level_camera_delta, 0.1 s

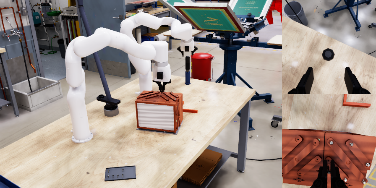R 81 655 1628, -2 99 12, 96 5 -27, 6. L 322 637 2252, 9 87 49, 98 0 -18, 62. Camera 907, -3 39 92, 100 7 0

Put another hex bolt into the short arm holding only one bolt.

R501505502500500500494 L500500500
